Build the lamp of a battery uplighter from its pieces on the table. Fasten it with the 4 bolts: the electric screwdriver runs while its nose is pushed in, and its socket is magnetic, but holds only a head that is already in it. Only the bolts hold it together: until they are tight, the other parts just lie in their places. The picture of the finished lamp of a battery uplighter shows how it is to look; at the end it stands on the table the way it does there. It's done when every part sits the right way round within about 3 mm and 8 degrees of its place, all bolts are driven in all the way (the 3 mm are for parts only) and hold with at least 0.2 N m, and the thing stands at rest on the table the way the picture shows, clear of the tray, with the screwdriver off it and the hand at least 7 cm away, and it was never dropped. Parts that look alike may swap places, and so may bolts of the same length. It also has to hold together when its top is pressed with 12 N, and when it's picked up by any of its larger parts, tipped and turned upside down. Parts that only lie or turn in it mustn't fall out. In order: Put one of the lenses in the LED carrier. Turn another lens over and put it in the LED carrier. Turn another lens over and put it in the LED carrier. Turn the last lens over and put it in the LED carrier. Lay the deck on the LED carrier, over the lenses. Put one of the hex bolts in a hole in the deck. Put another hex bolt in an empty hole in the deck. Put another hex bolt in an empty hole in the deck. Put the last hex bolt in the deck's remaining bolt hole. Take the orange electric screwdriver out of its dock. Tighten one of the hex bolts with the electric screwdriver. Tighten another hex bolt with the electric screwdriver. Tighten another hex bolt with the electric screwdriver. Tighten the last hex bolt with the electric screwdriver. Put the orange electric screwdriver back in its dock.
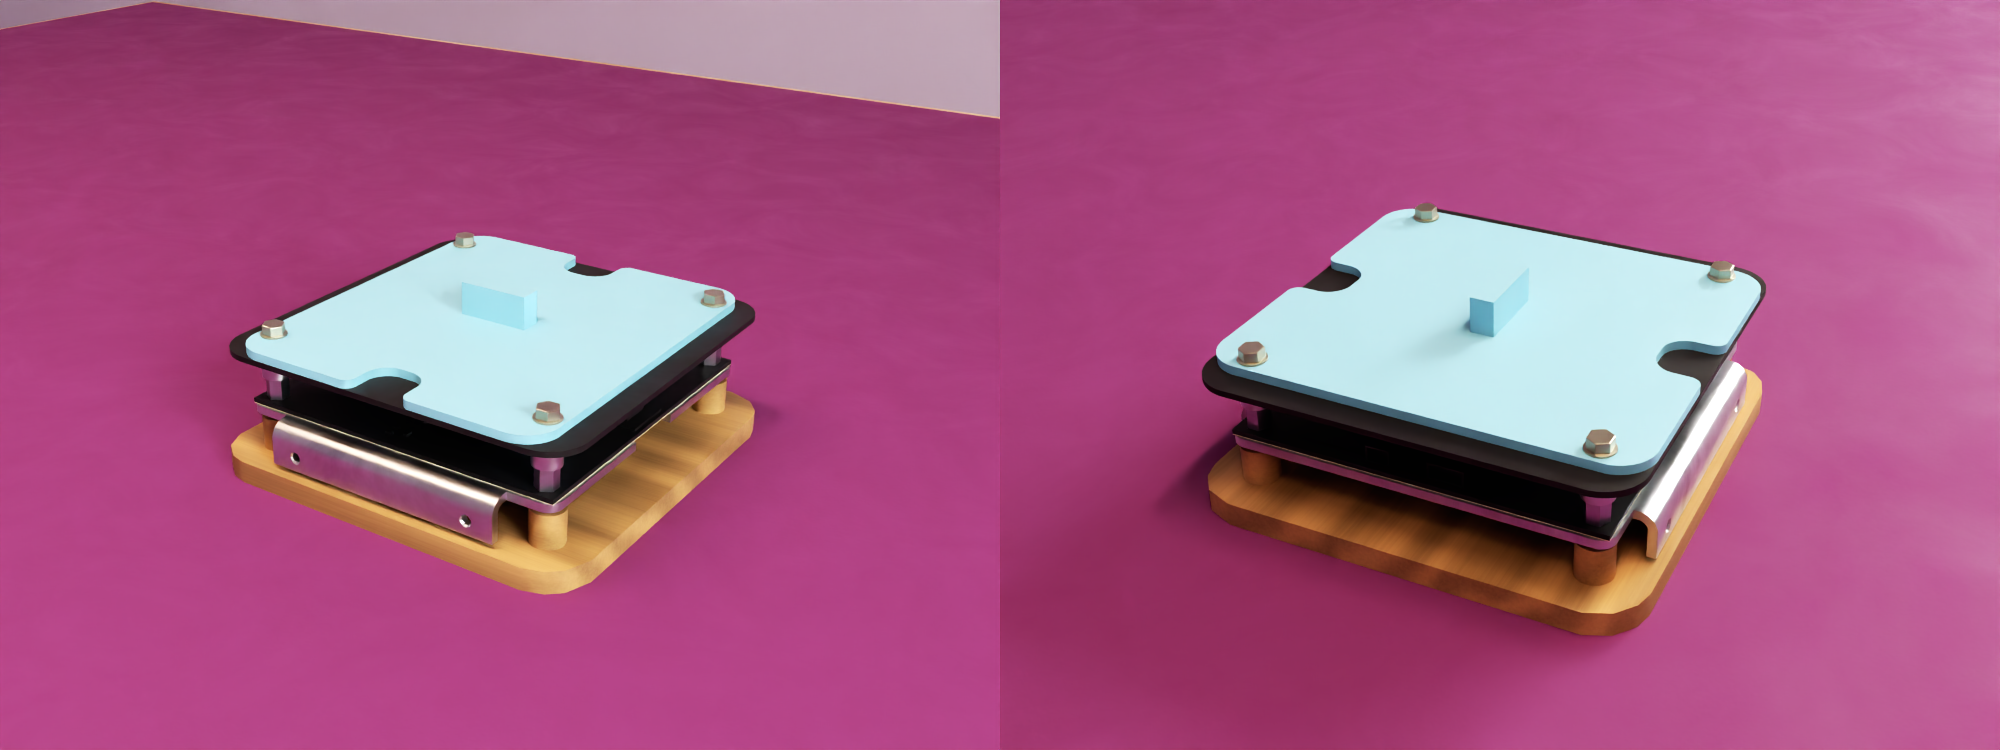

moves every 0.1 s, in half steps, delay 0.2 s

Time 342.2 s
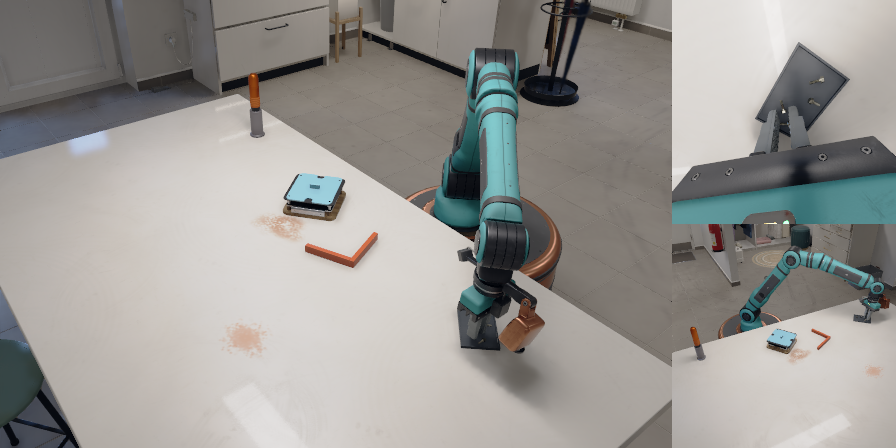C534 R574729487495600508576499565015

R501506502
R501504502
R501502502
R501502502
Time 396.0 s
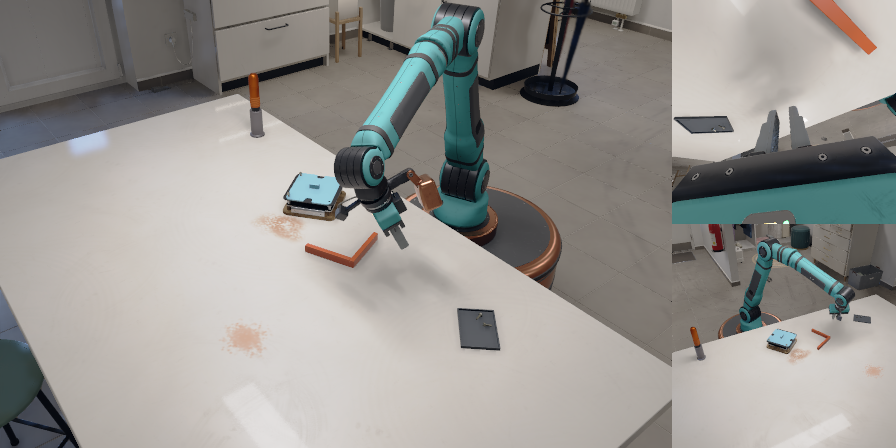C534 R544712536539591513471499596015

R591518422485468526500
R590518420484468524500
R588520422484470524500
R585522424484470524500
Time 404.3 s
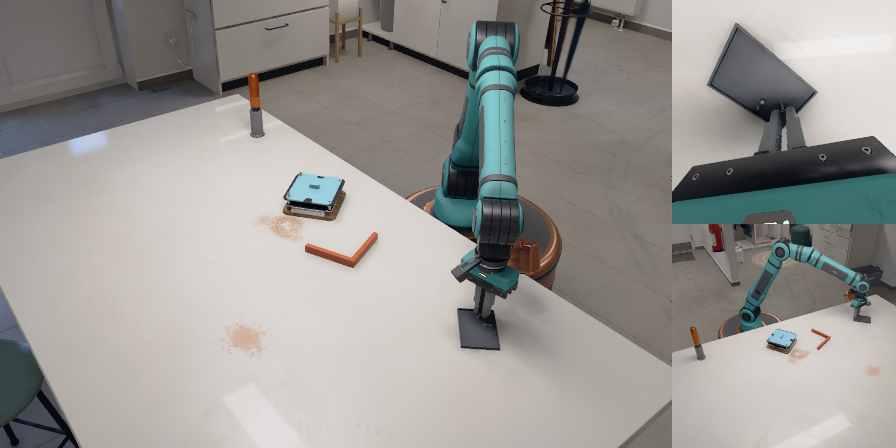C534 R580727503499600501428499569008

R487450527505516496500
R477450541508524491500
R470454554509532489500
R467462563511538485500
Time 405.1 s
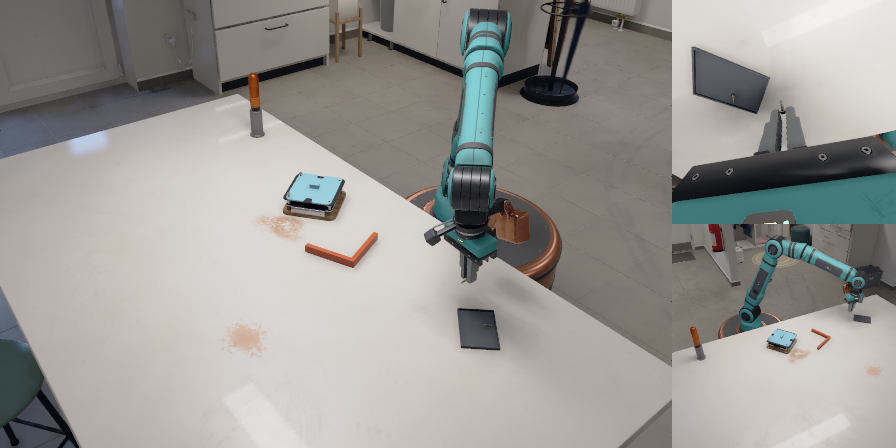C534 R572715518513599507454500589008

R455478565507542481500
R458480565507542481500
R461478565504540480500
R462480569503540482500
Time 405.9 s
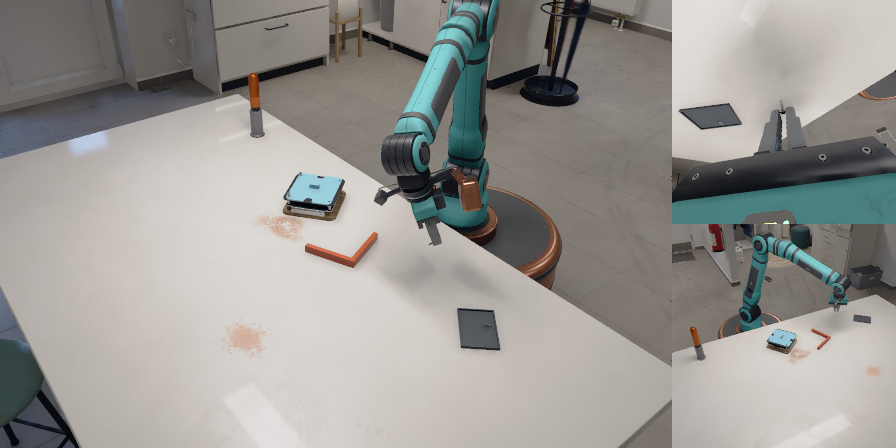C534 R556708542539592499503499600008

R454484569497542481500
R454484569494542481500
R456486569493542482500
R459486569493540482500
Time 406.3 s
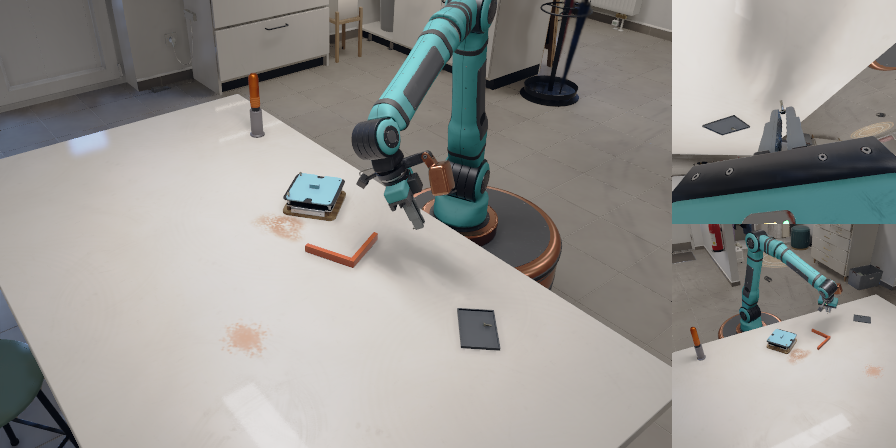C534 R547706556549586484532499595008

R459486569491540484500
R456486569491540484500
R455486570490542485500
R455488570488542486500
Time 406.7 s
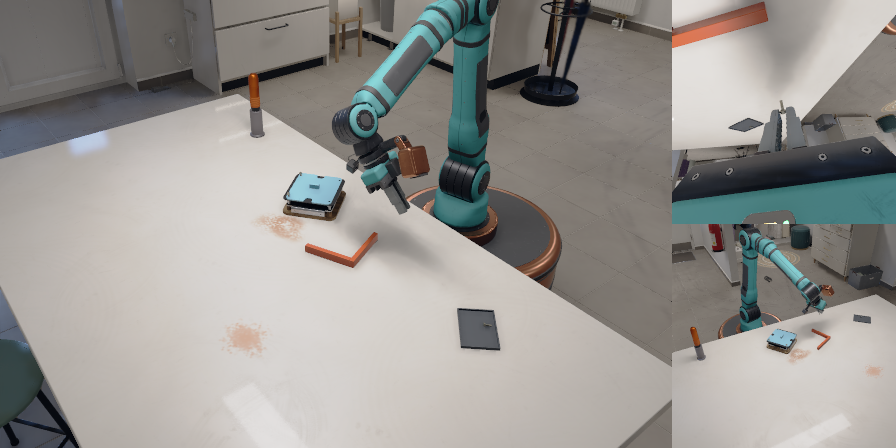C534 R540704567552580469552499585008

R456490572488542486500
R455490573487540488500
R452492573487540488500
R452490573485540489500
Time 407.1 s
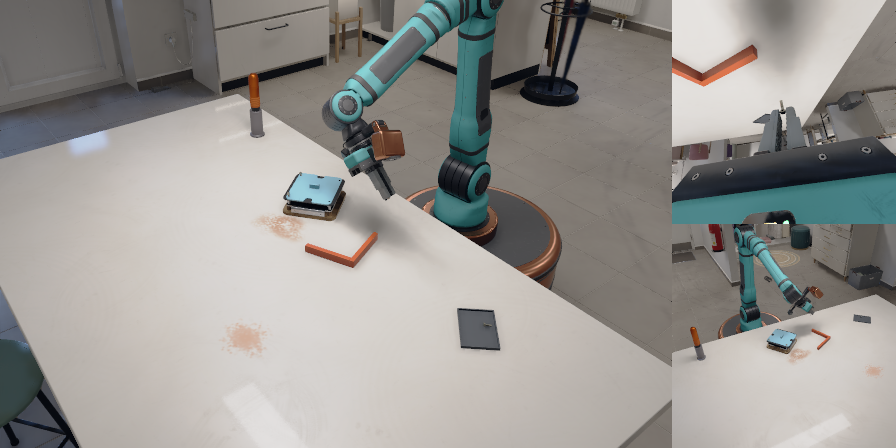C534 R532702579548572450572499569008

R453488574484542490500
R456488575482542492500
R457488576484542493500
R459490575484542493500
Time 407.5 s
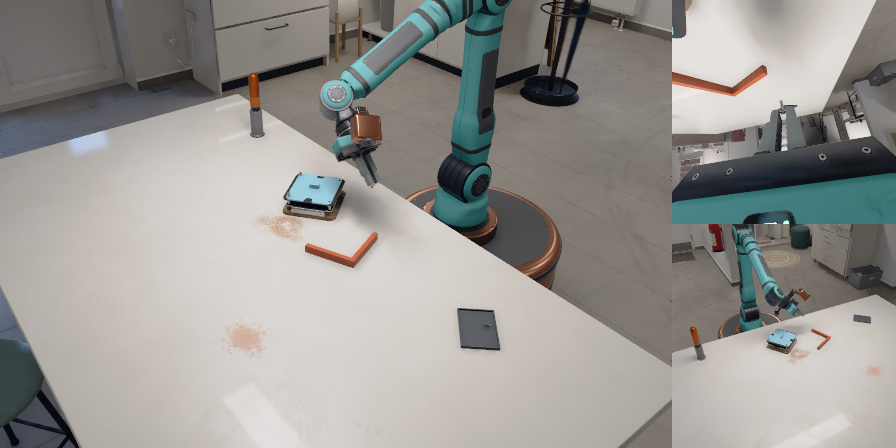C534 R524701593538563432587499549008

R459492575482542494500
R457494573482542494500
R453496574482542497500
R454498576483542499500
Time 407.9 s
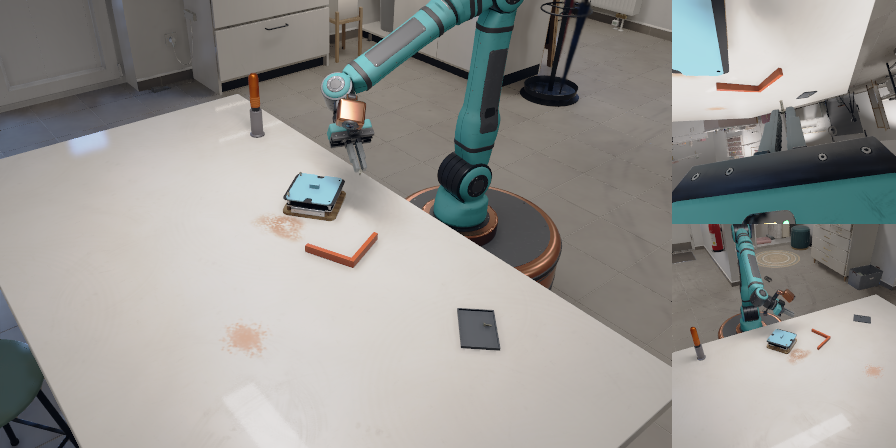C534 R516700606521553418597499524008

R456502577482540500500
R462510569483536502500
R466520556486532502500
R476530536490524501500
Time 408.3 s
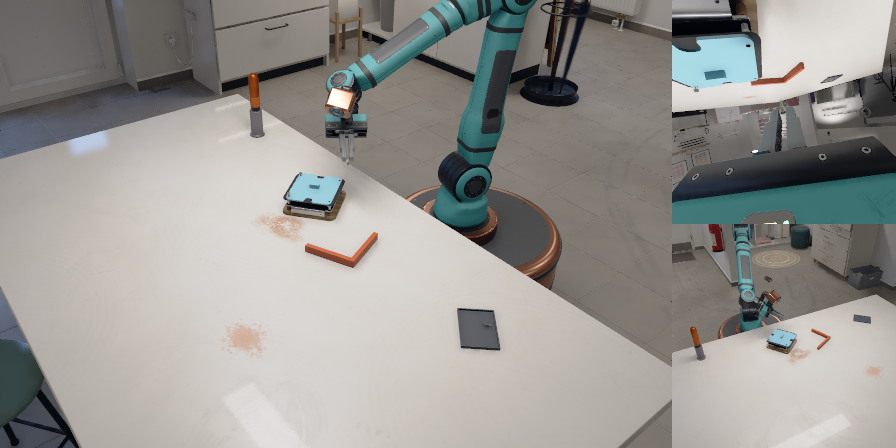C534 R507701621498541409600500498008

R486532520493516501500
R492528507
R497520500
hold
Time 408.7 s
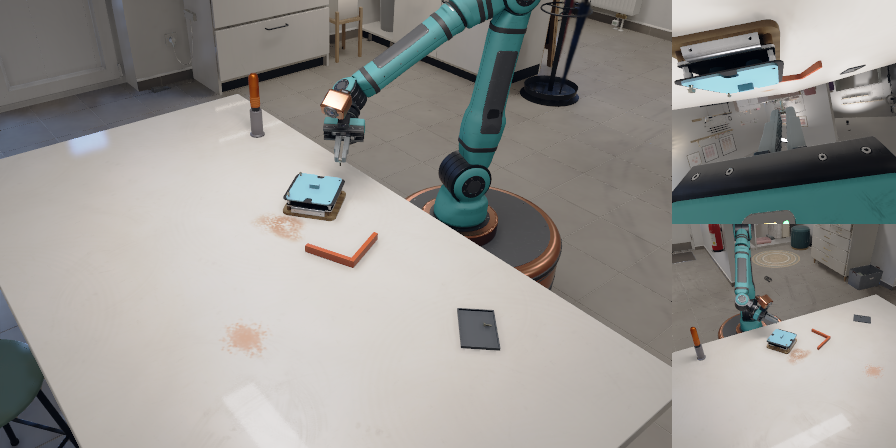C534 R505706625489538408599500488008

hold
R503498500500502500500
hold
hold
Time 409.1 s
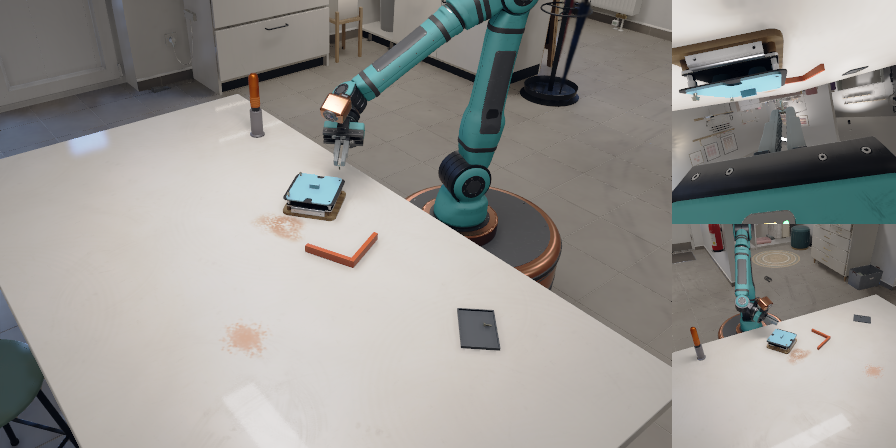C534 R505707625489538408599500488008

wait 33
R500502500
R502508499497500500500
R502518499493500501500
R503526497490500501500
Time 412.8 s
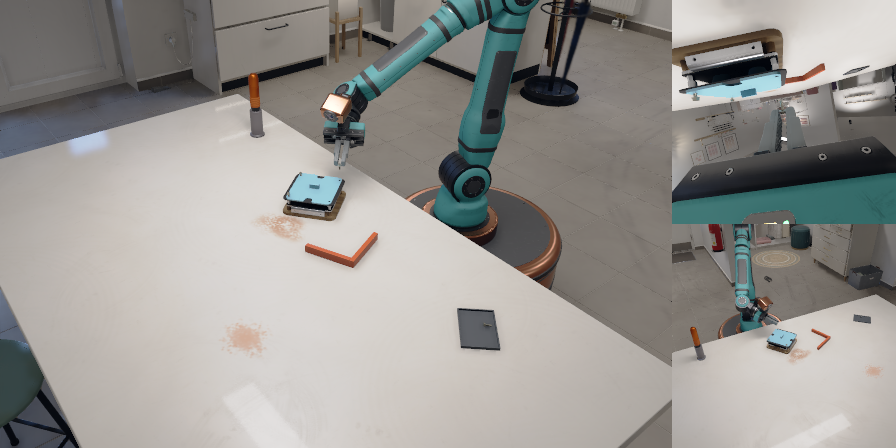C534 R505708624488538408599500487008

R502528499490500501500
R502526499493500501500
R502518499
R502510499
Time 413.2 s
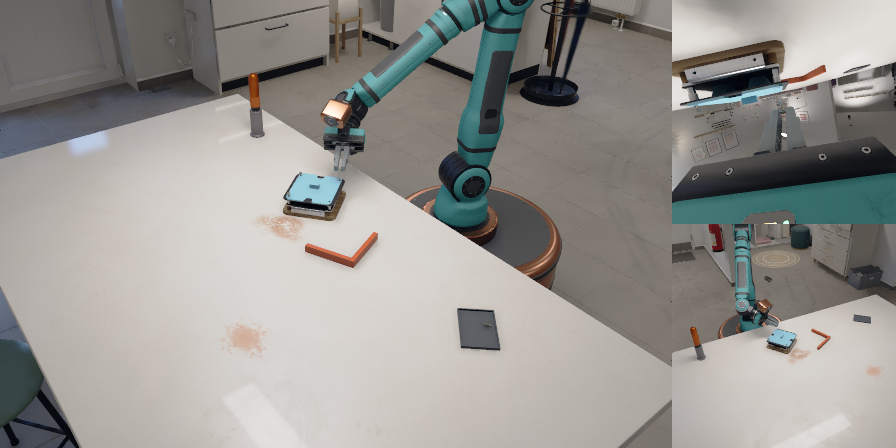C534 R505713624488533406599499487008

R503504500
hold
hold
hold
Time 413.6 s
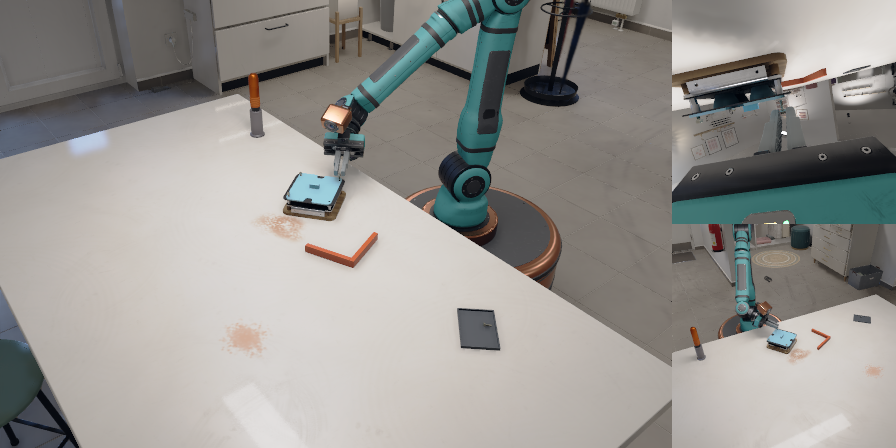C534 R505715624488532406599500487008

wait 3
R500500500
R500502500
R500504500
R501504502
R501504502
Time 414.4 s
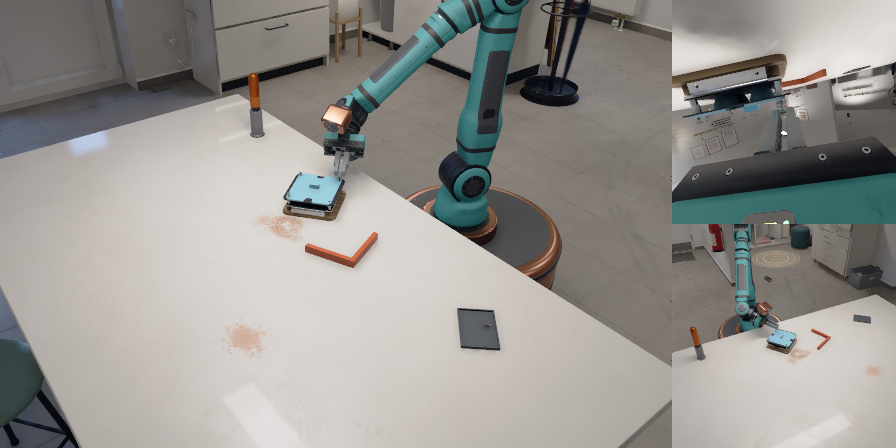C534 R505715624488532406599500487008

R501506502
R501506502
R501504502
R503502500
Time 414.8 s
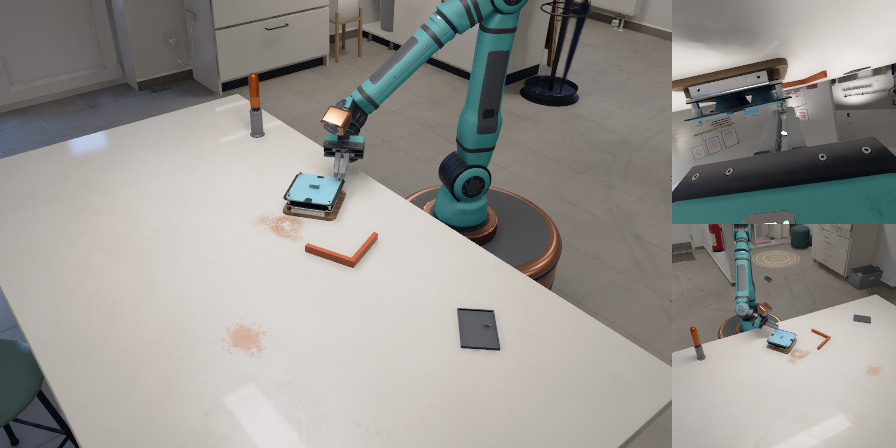C534 R505717624488532406599499487008

hold
hold
R501498502
hold
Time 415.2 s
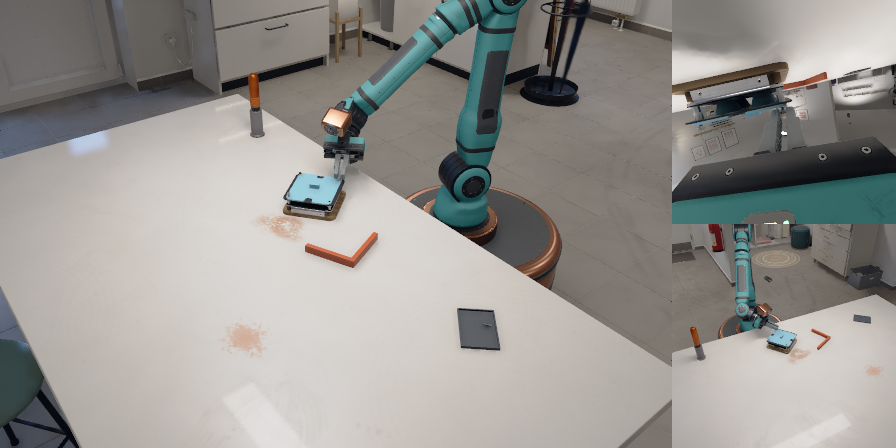C534 R505717624488532406599499487008

hold
hold
hold
hold
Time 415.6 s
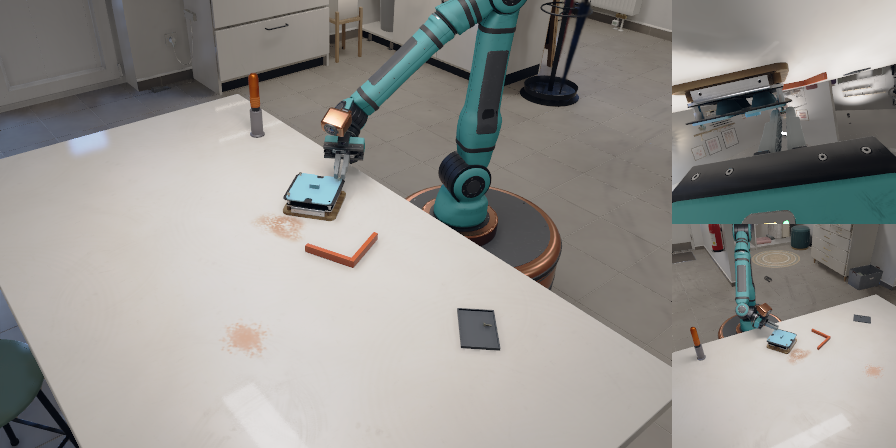C534 R505717624488532406599499487008

hold
hold
hold
hold
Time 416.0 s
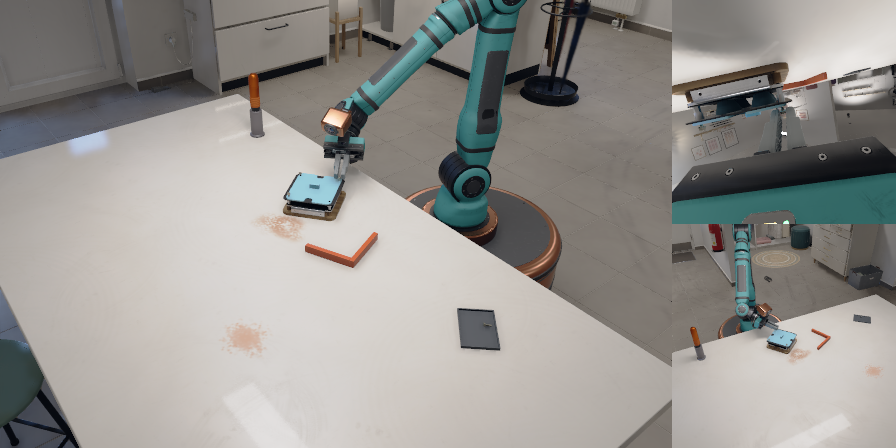C534 R505717624488532406599499487008

hold
hold
hold
hold
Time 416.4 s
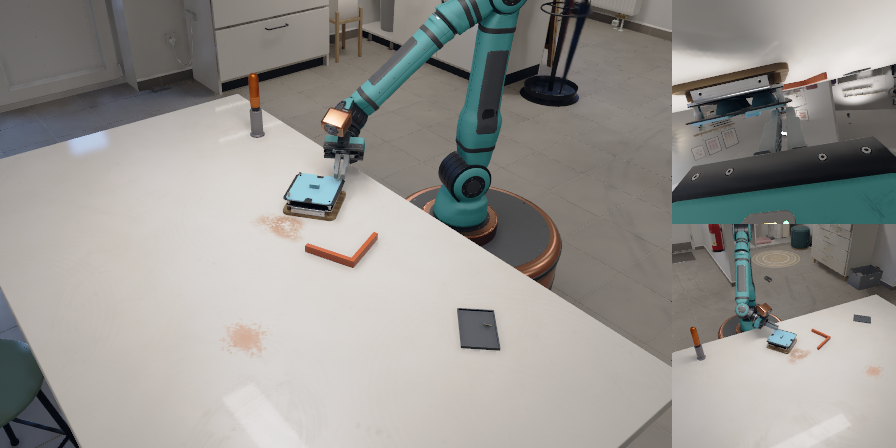C534 R505717624488532406599499487008

hold
hold
hold
hold
hold
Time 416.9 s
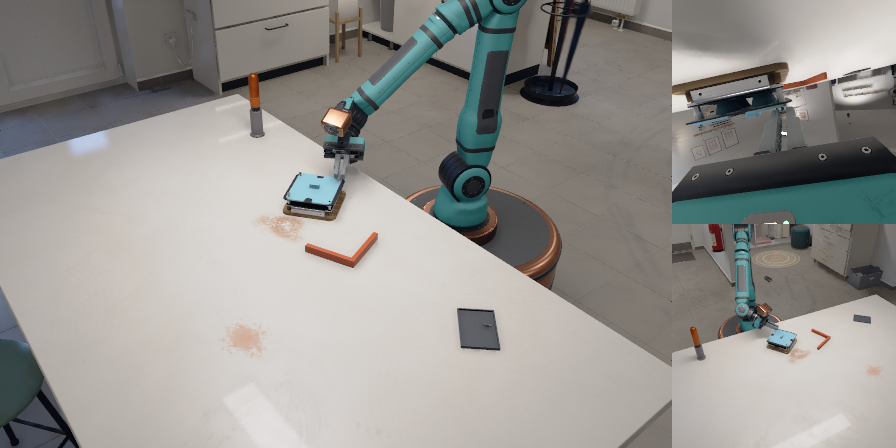C534 R505717624488532406599499487008

hold
hold
hold
hold
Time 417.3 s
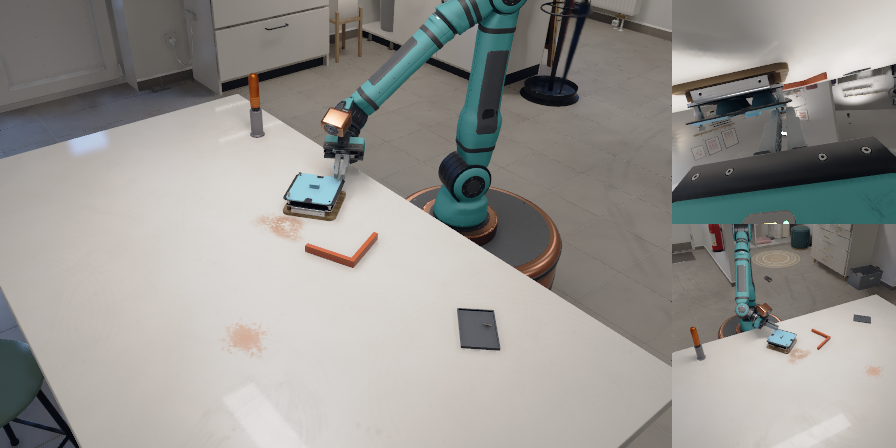C534 R505717624488532406599499487008

hold
hold
hold
hold
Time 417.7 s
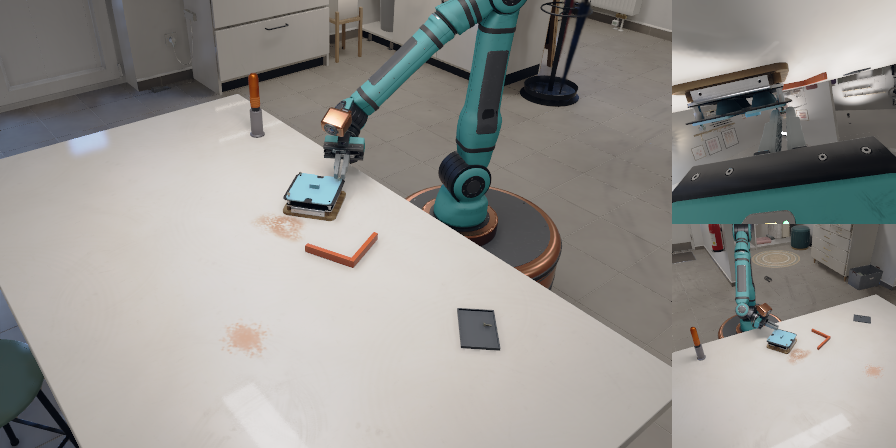C534 R505717624488532406599499487008

hold
hold
hold
hold
hold
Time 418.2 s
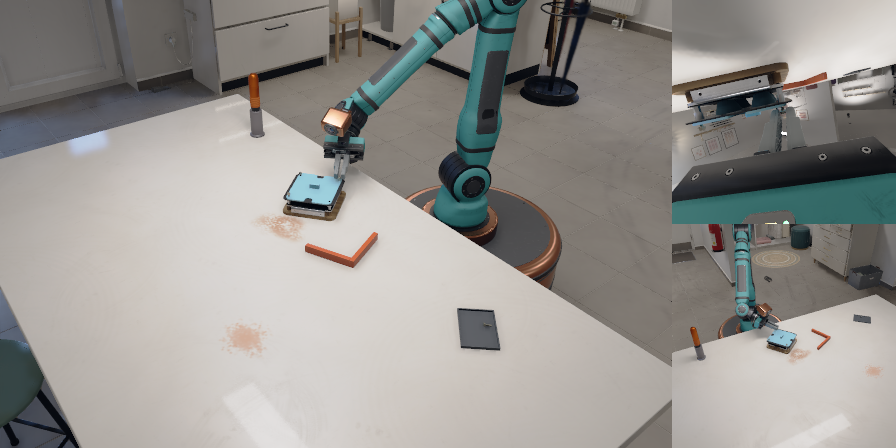C534 R505717624488532406599499487008

hold
hold
hold
hold
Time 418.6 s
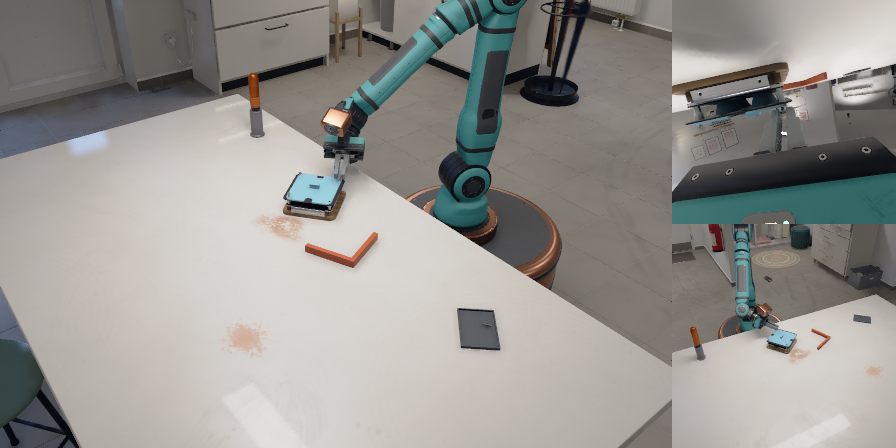C534 R505717624488532406599499487008

hold
hold
R503498500500500500514
R503498500500500500508
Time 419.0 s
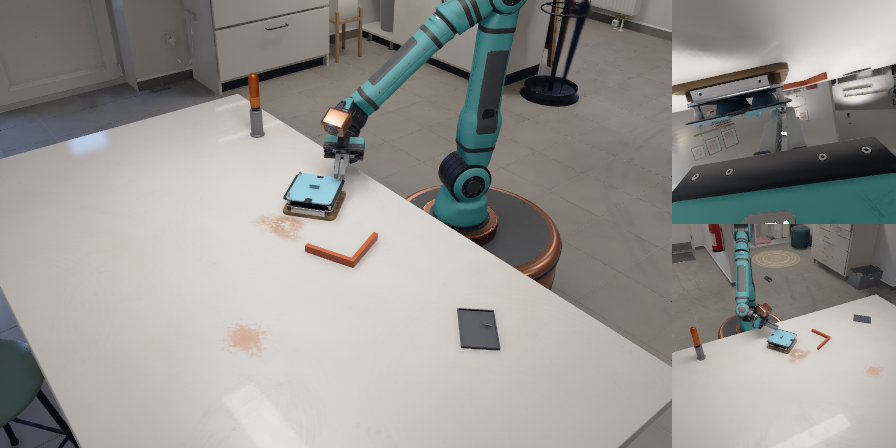C534 R505717624488532406599499487008

hold
hold
R500496500
R500494500
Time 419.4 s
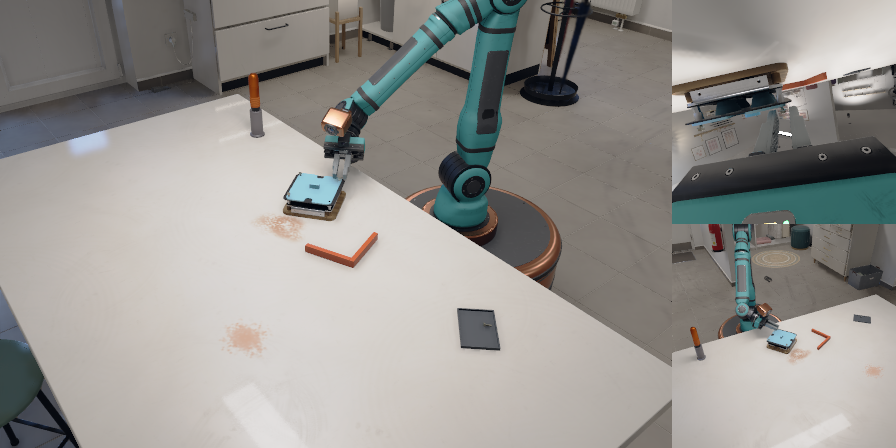C534 R505717624488532406599499487016

R501488502
R504474502
R506460498
R511452485507500499500
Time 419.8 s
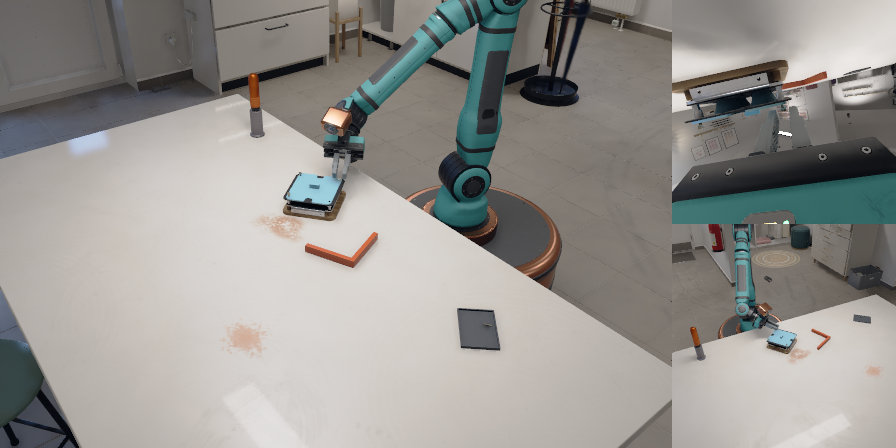C534 R505715624488532406599499487016

R519452470516500500503
R532460449527500498500
R543470434534500497496
R547480420540500495500
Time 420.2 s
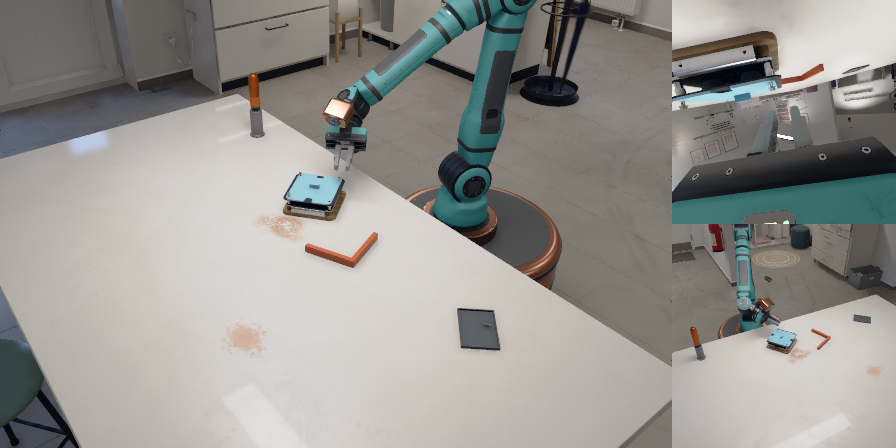C534 R509707618489542410599500488019

R551490415543500495500
R553496408544502494500
R556500405543506495500
R558502405540512495500
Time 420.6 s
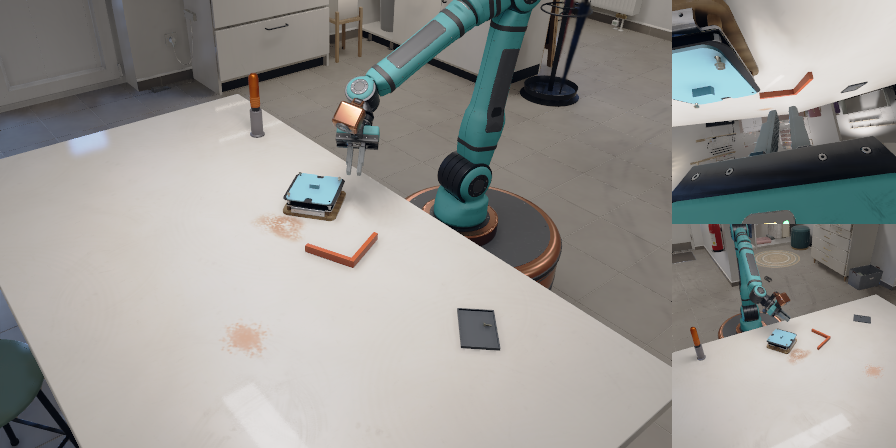C534 R516706604491562422599499487015

R560502407536518493500
R558504411530526492500
R554506412526532493500
R555506413522536495500
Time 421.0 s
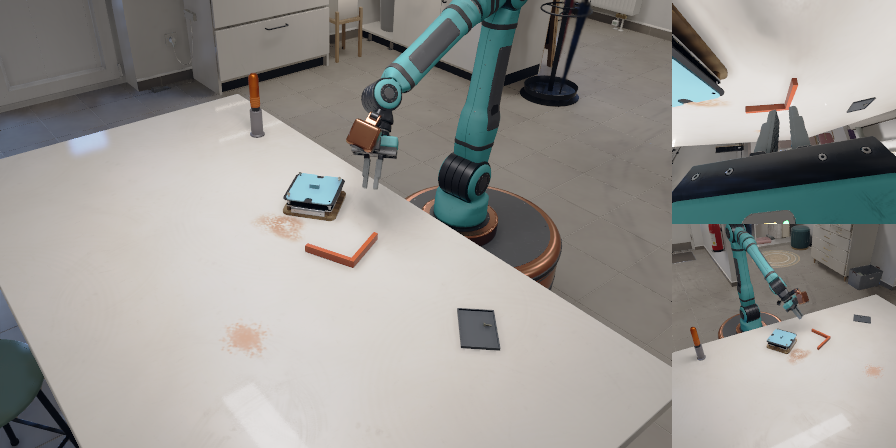C534 R527706585486581443597499474015

R554504412518538493500
R556504412516540491500
R558508411518542490500
R559508410516542489500
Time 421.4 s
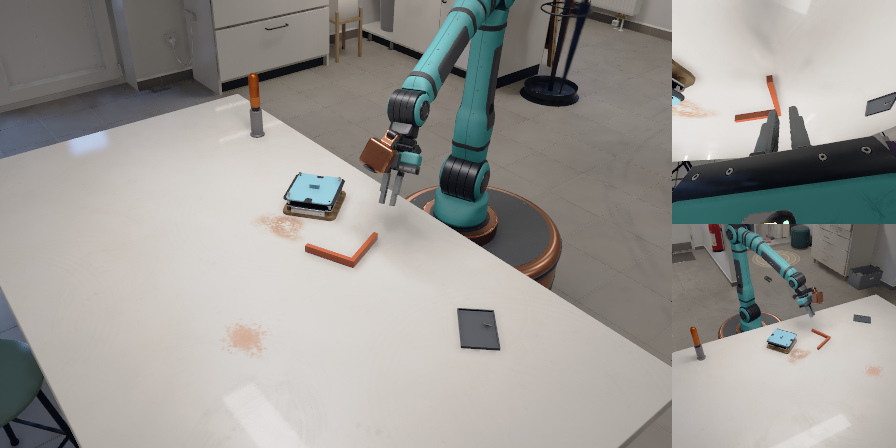C534 R536708571479587455589499455015

R558508411518542487500
R555508411517540486500
R554510409515540484500
R554514409513540484500
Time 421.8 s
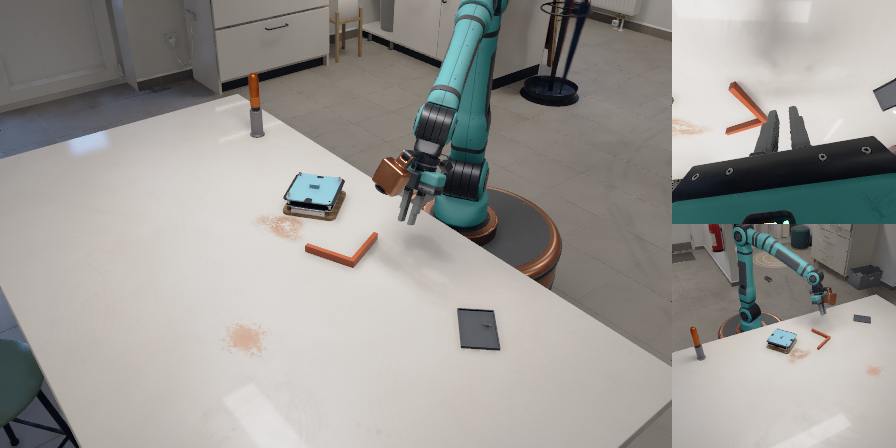C534 R546709554476593472575499434015

R555516411513542484500
R555514413511540482500
R553514415511540482500
R553512415510540481500
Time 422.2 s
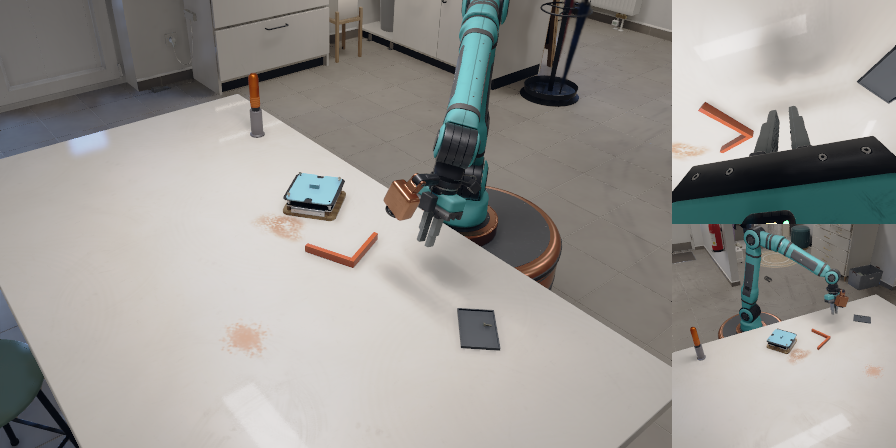C534 R556712538480597485555499417015

R554514412510540481500
R554516412507540481500
R554520412506540479500
R556520412503542479500
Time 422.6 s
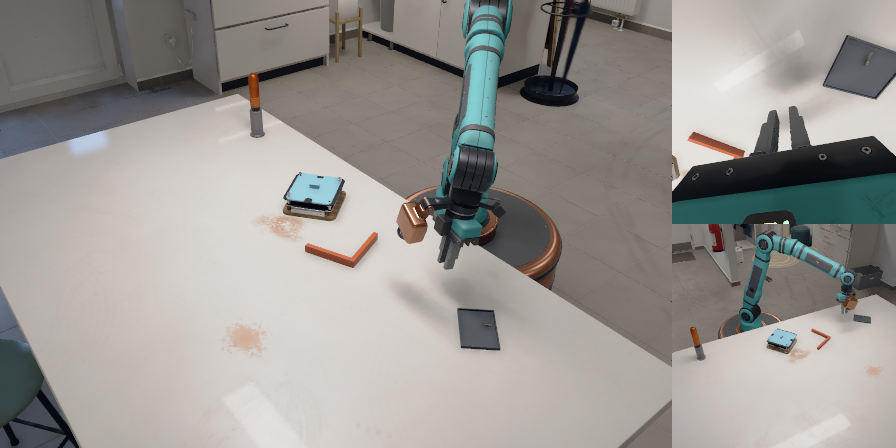C534 R565715521488599496532500405015

R555522413503540479500
R554526419503538479500
R550530426502536480500
R539532441500530484500
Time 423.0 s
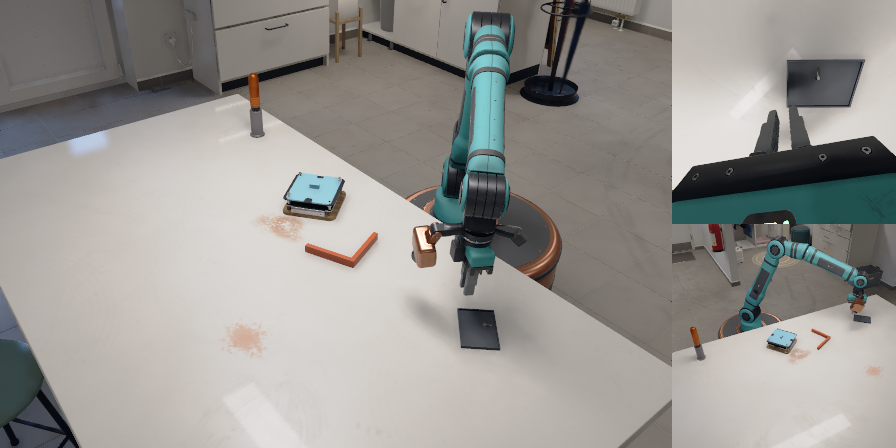C534 R575719505501600499508499400015

R526532457498522489500
R516526476
R507518489499506496500
R503508497
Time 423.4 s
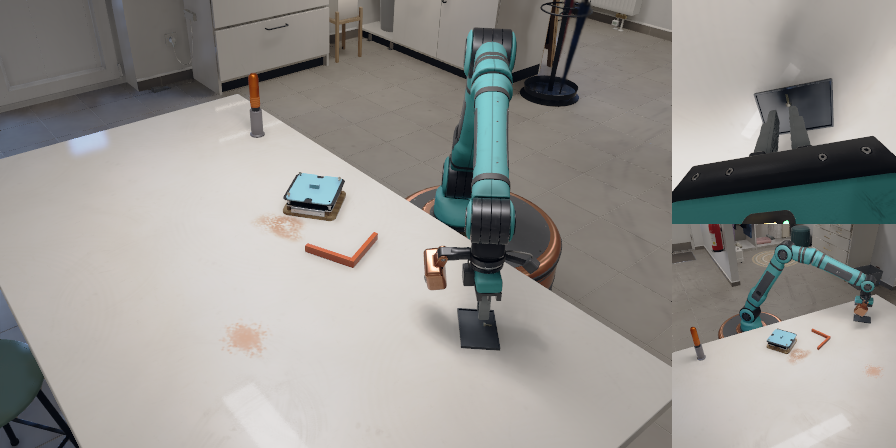C534 R580726496508600499492500400015

hold
hold
hold
hold
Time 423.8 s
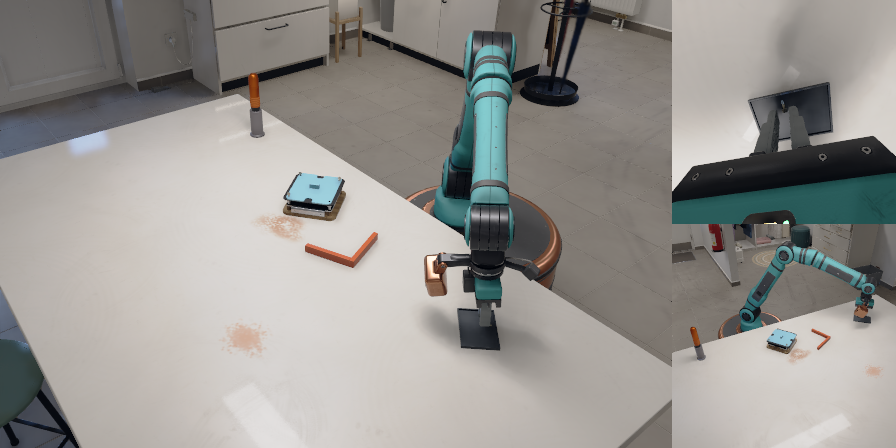C534 R580727495509600499491500400015

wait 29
R500500500500492500500
R499504498500482500500
R497508497500478500500
R497508500
R498506501498492501500
R500506503
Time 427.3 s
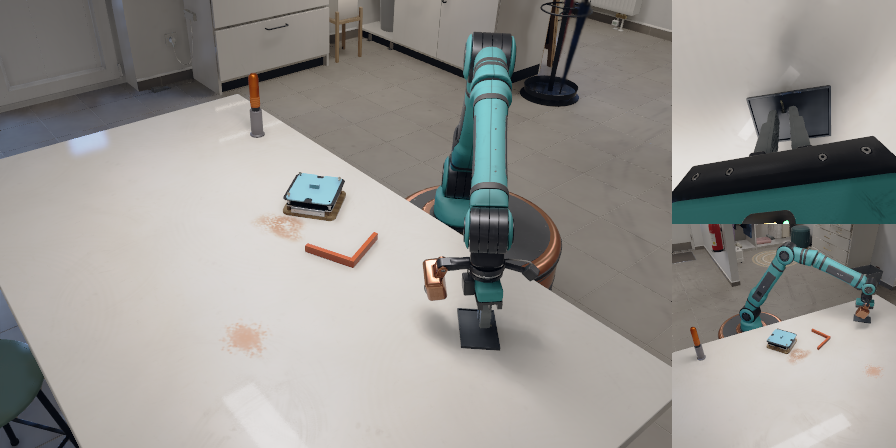C534 R580729495509600500501500400015

R503506503
R501506502
R501504502
R501502502
